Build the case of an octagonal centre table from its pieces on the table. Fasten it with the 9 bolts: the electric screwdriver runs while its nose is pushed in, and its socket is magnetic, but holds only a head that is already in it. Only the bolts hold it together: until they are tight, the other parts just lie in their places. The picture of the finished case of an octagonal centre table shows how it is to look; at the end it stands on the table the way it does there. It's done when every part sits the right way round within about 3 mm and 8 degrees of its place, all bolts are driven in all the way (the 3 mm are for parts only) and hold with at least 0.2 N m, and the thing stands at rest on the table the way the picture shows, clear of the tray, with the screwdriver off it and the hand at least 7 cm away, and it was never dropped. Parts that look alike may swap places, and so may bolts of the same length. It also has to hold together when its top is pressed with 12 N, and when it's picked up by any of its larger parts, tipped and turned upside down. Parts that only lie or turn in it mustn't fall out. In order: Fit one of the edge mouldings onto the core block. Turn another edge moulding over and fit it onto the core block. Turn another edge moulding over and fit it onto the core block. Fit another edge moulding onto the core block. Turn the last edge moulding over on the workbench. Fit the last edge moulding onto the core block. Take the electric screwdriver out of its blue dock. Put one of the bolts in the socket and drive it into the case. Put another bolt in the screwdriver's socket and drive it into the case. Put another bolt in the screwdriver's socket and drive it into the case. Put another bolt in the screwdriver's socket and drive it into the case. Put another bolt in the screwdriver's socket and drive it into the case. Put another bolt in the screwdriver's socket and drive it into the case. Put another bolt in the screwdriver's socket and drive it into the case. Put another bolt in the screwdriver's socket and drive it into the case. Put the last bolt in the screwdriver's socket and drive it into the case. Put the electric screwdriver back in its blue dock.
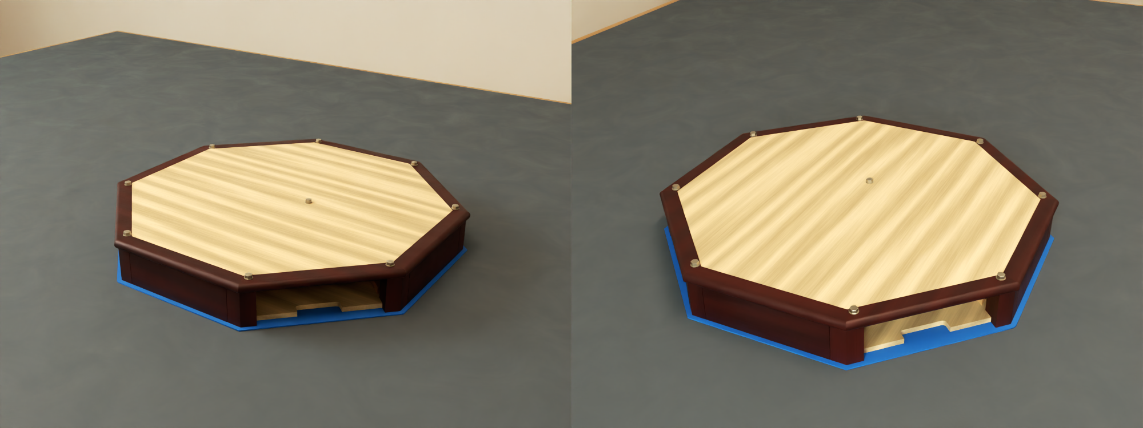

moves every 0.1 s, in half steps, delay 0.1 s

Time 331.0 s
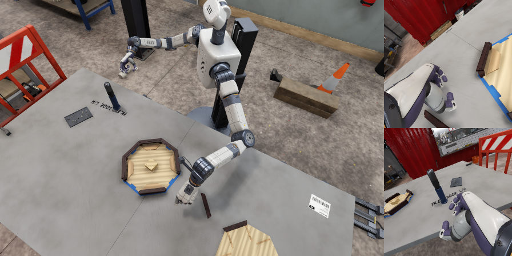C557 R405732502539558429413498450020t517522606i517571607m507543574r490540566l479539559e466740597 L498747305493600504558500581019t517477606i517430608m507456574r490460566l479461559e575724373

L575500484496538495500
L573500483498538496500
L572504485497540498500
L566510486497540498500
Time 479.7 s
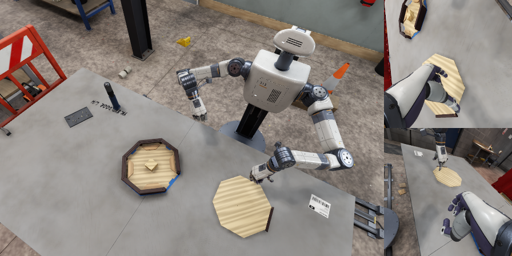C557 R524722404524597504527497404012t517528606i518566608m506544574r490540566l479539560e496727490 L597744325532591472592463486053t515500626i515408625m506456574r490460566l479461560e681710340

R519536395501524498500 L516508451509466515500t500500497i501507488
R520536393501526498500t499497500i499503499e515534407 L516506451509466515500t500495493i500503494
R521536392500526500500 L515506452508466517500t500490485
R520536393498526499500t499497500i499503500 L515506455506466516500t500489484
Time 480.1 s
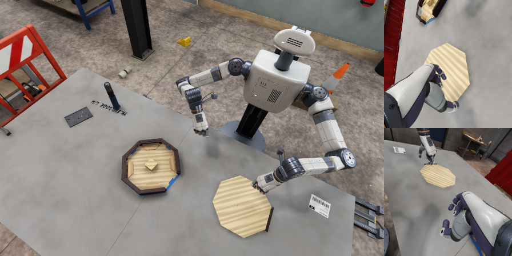C557 R527729384526597502511499401016t517525606i517569608m506544574r490540566l479539560e497731473 L599745316527595485596474507041t516494623i516422609m506456574r490460566l479461560e686712341

R519536395499526497500t500497500i500503500 L515508455506466516500t501492497i501505499m500500499r500500499l500500499
R519540395501526498500t500497500i500503500 L515508455509466515500t501489503i502512496m500500497r500500497l500500498
R518540392501526498500 L516506451508466517500t501484501i503516494l500500497
R521536392500528500500t500497500i500503500 L516508451508466517500t499504495i499494501m500501501r500500501l500500501
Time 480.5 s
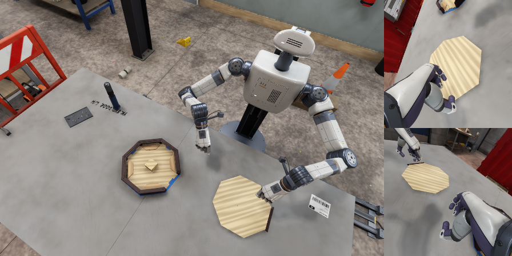C557 R531736363527596498494500400022t516521606i517573607m506544574r490540566l479539560e502736456 L601747307519598496594483528024t516481613i517428606m506456573r490460565l479461559e690714343

R522534393500528500500 L516508453508466517500t499509494m500500502
R523534396500526500500t499497500i499503500 L517508456509466515500m500500502
R521540399499526497500 L518510454507466514500t500503498
R519550402499526497500 L518512454506466516500
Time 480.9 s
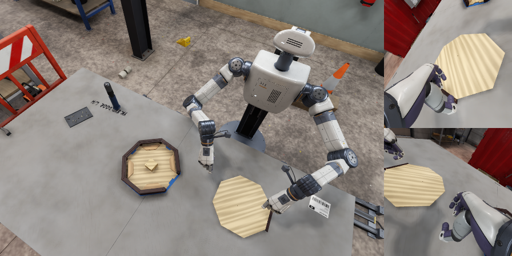C557 R535743342527596494476501403027t516518606i517576607m506544574r490540566l479539560e511738440 L604748298507600505587491549029t516483608i516423607m506456574r490460566l479461560e693716344

R515560407501526498500t500499500i500501500 L517514456506466516500t500500499e516506505
R513566418500524500500 L516518460508466517500
R510564430500522500500 L516524465509466515500
R506560454500516500500 L515530469509464515500
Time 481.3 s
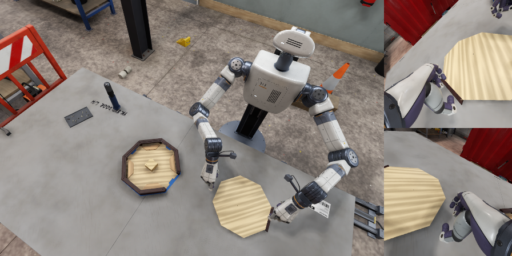C557 R539753323527596491461502408029t516517607i516577607m506544574r490540566l479539560e521739427 L606751289494599511573497568029t516483607i516422607m506456574r490460566l479461560e695717345

R504552476 L512534474508464517500
R500538493 L511540476506466516500
L508546477507468514500
L507548483505478511500
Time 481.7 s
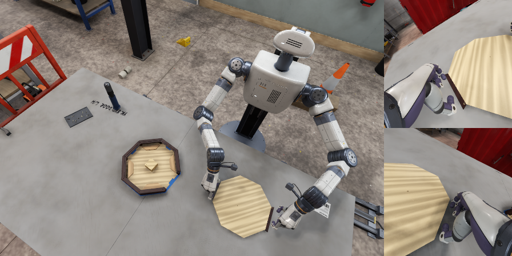C557 R540764317527596489454503411029t516517607i516577607m506544574r490540566l479539560e526741424 L608757283480597513555500583029t516484607i516422607m506456574r490460566l479461560e698721348

L505544489503488507500
L503530495
L501514498500498500500
hold
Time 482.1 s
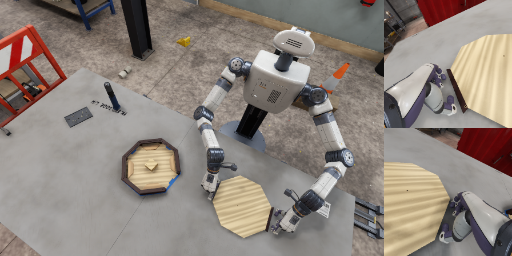C557 R540764317527596489454502411029t516517607i516577607m506544574r490540566l479539560e526741424 L609765281474595514546500589029t516484607i516422607m506456574r490460566l479461560e698725349

L500500500
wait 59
R502502501 L500502500
R502506501 L499506502
R503508499 L497508501
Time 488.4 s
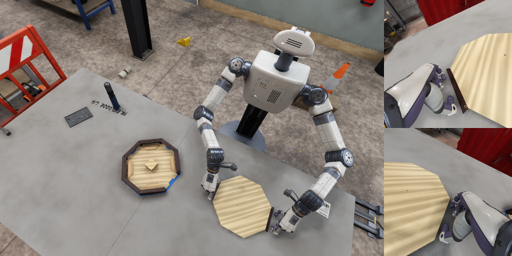C557 R540764317527596489454502411029t516517607i516577607m506544574r490540566l479539560e526741424 L609766281474596514546500589029t516484607i516422607m506456574r490460566l479461560e698725349

R501508498 L497506501
R504506498 L497504501
R504504498 L496504502
R505504496500502500500 L494504501
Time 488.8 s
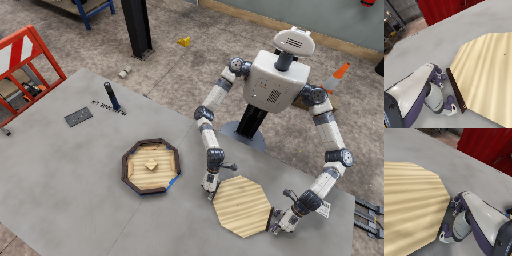C557 R540765317527596489454502411029t515517606i516577607m506544574r490540566l479539560e527741424 L609766281474596513546500589029t515483607i516422607m506456574r490460566l479461560e697726349

R505504496t501499500 L493504503t501500500
hold
hold
Rt502498501
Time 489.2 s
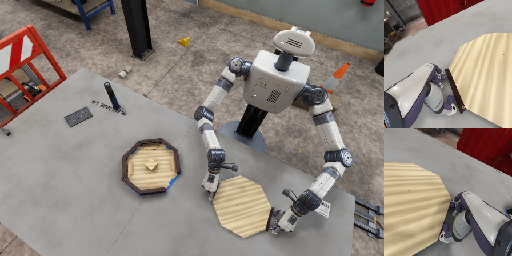C557 R541765316527596488454502411028t515517606i516577607m506544574r490540566l479539560e527742424 L608766281474596514546500589029t515483607i516422607m506456574r490460566l479461560e697726349

Lt501501500
hold
R503504499e519514500 Le492520509
hold
R503504499
hold
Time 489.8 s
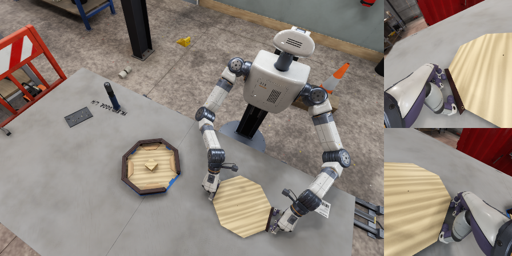C557 R541765317527596488454502411029t516517607i516577607m506544574r490540566l479539560e529743424 L608766281474596514546500589029t516483607i516422607m506456574r490460566l479461560e696728350

hold
Rt501498500
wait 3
R507504497 L494502501t500502500
R511504495 L489502505t500502501
R514504493 L487502506
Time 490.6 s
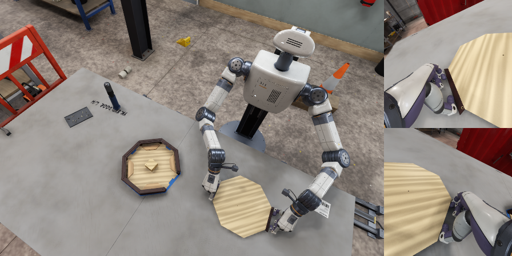C557 R541765316527596488454502411029t515516607i516577607m506544574r490540566l479539560e530743424 L608766281474596514546500589029t515484607i516422607m506456574r490460566l479461560e696728350

R514504493 L488504507
R516504494 L488504507t504501500
Rt505499500 L486504507
R516506494 Lt503500501i500502500
R517506492t506499500 Lt503496499i501505499m500500498r500499498l500500498
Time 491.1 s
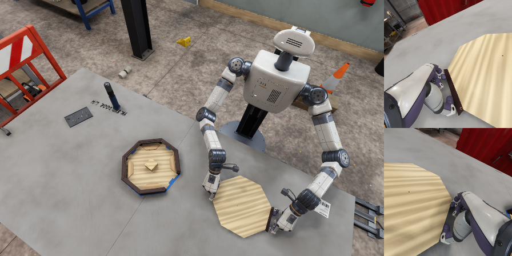C557 R541764316526596488453502412029t513516607i516578607m506544574r490540566l479539560e530743423 L607766282475596513545500589029t513483607i516422607m506456574r490460566l479461560e695728350

Rt507499500 L483504508t503495499i501506499m500500497r500500497l501500497
Lt503496499i501505499m500500497r500500497
Rt508499500 Lt503499500i500503500m500500497r500500497l501499497
Ri500500501 Lm500500497r500500497
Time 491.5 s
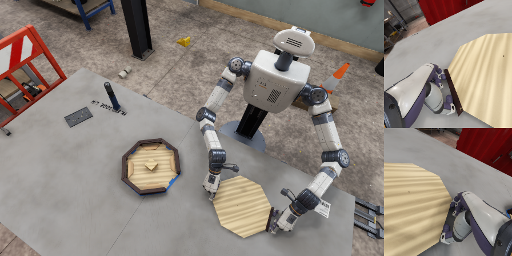C557 R541764316526596488453502412029t513516607i516578607m506544574r490540566l479539560e530743423 L607766282474596513544500590027t513481606i516423607m506456571r490460563l479461557e695729350

Rt509499499 Lt503501500i500502500m500500497r500499498l500499498
L485504509i500501500m500500499l499500500
Rt510499499 Lm500500501r500499501l500500501
Lt503501501m500500502l500501502
Rt511499499i500499500 Li500501501m500500502r500500502
Re536518493 Lt503502501m500500502e479530510
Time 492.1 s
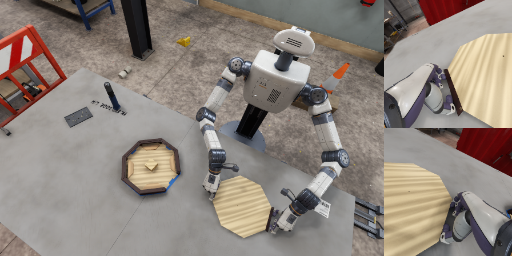C557 R541764316526596488453502412029t513517607i516578608m506544574r490540566l479539560e530743423 L607766282474596513544500590027t513481606i516423607m506456570r490459562l478460556e695729350

Rt511499499 Ll501500501
Rt511499499 Lm500500502r500500501
Rt512499499 Ll500500501
hold
Rt512499499 Lr500500501
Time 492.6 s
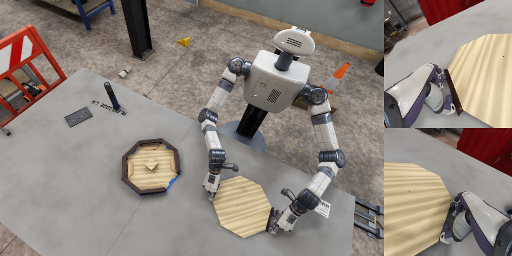C557 R541765316526596489454502411028t515517607i516577608m506544574r490540566l479539560e533745423 L607766281474596513544500590027t513481606i516423607m506456572r490459564l478461558e693732352

Rt512498499
hold
hold
hold
hold
hold
Ll501500501
hold
hold
Rt511497499
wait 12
Rt510497500
hold
hold
R519504493i500501500
hold
hold
hold
hold
hold
R519498493 L485498509
R519482493 L483482511
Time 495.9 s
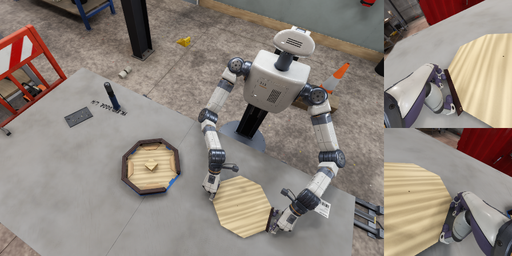C557 R541764316526596489454502411029t515516607i516577607m506544574r490540566l479539560e533745423 L607766281474596513544500590027t513481606i516423607m506456572r490459565l479461559e693732352

R519460493t510498499 L483460511
R517434492e482466481 L482438512
R518426495t509499499 L484428513i500501500
R516436494t509499499 L484438513
